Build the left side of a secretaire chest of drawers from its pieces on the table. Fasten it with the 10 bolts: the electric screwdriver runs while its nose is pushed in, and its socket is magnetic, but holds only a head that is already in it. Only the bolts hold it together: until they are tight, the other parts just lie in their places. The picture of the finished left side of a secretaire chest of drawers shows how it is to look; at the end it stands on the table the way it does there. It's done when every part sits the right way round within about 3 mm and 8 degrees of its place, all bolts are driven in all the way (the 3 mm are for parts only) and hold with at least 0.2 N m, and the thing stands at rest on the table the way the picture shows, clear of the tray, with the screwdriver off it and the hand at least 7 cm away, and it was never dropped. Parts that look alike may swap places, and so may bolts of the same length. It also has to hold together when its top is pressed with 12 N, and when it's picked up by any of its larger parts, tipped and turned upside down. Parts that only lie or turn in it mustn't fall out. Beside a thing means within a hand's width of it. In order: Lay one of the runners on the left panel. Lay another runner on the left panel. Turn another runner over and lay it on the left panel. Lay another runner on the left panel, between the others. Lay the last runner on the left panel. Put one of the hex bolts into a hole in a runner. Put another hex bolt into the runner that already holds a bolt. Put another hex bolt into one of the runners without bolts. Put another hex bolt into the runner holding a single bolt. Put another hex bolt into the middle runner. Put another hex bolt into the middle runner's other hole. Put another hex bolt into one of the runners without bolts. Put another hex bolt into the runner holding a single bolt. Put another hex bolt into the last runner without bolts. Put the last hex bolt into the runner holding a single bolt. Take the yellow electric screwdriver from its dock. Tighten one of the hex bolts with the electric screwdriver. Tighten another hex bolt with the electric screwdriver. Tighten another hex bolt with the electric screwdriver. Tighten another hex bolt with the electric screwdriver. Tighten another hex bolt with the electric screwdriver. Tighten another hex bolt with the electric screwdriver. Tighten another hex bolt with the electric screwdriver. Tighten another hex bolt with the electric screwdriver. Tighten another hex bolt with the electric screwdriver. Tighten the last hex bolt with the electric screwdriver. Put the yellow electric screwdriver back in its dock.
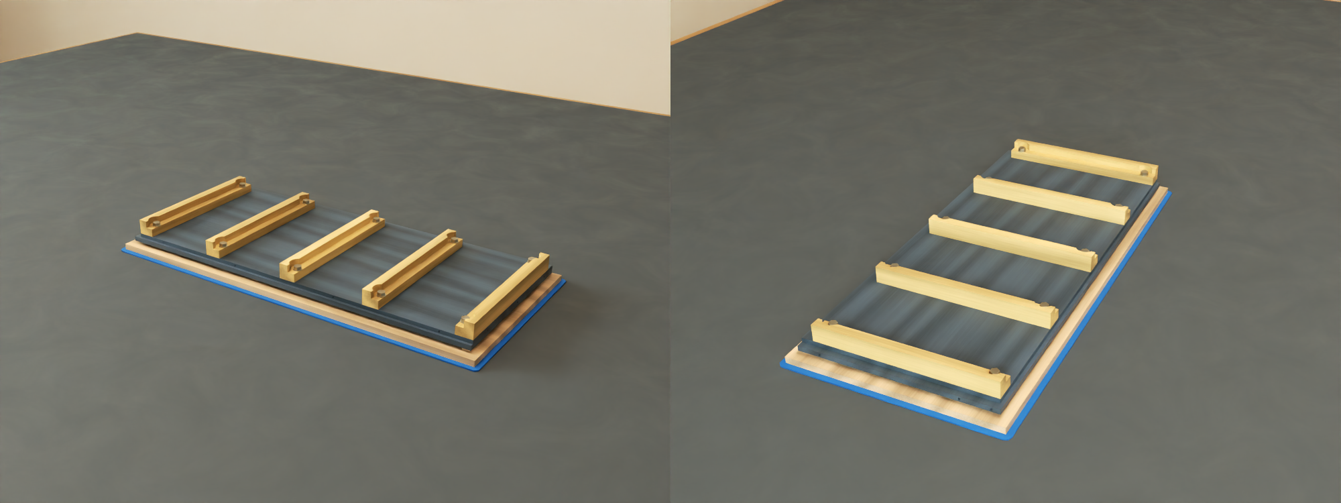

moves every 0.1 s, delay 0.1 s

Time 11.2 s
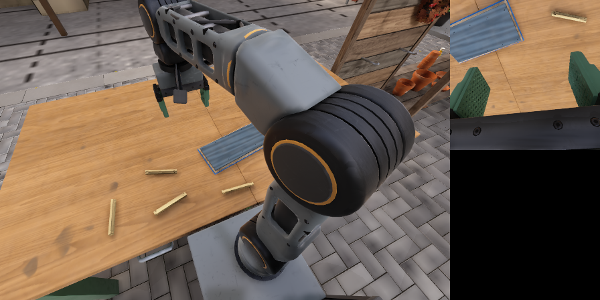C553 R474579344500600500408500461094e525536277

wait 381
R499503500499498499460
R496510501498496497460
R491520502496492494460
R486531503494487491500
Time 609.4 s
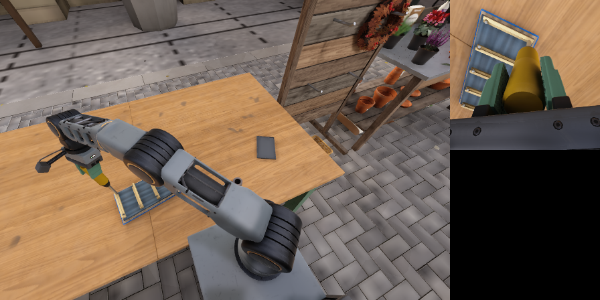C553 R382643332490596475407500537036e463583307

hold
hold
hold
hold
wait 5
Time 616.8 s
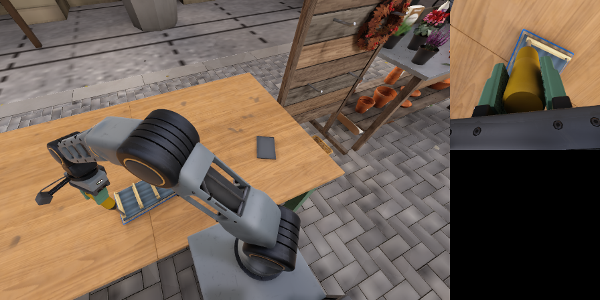C553 R398642309491596475407500536036e475559294

hold
hold
hold
R501504500
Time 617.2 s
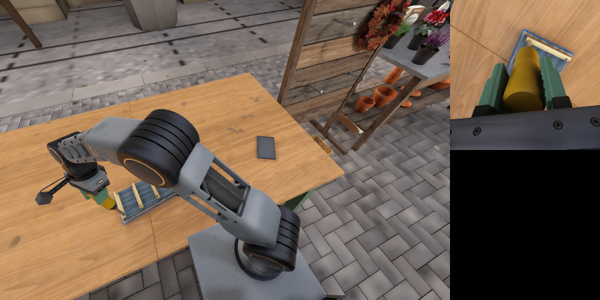C553 R398642309491596475407500536036e475559294

hold
hold
R500503500
hold
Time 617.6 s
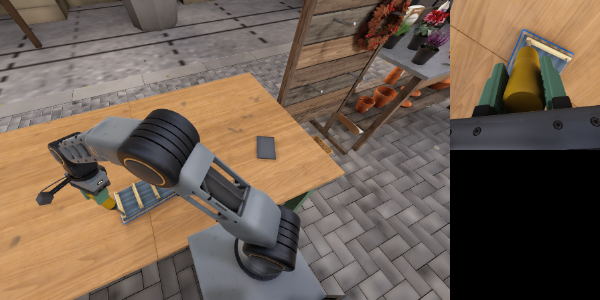C553 R398642309490596475407500536036e475559294

hold
R500504500
hold
hold
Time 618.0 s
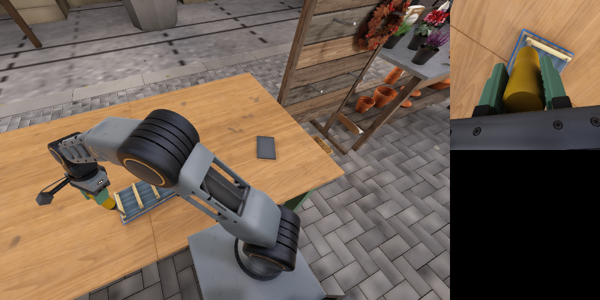C553 R398642309490596475407500536036e475559294

hold
hold
hold
hold
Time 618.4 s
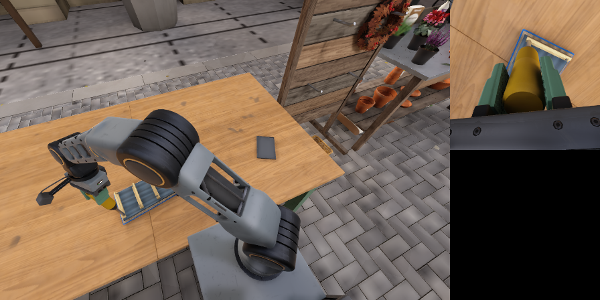C553 R398642309490596475407500536036e475559294

R500504500
hold
hold
hold
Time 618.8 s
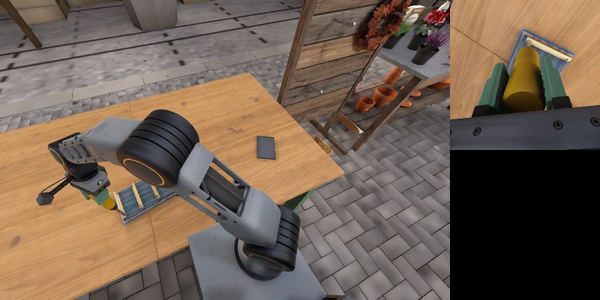C553 R398643309491596475407500536036e475559294

hold
hold
hold
hold
